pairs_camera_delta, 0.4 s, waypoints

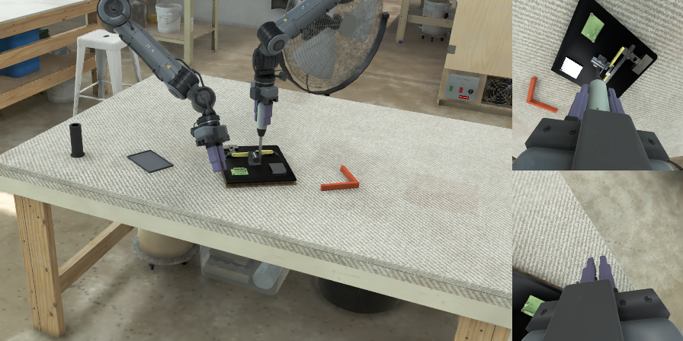R -109 -10 1728, 23 97 -7, -68 11 -73, 11. L 21 -170 1940, -5 89 45, -56 -40 72, 35. Base. Camera 1663, 6 -89 -45

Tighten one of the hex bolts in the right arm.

R: position x=+0 y=+0 z=+0 | L: position x=+0 y=+3 z=+1 grip=-34
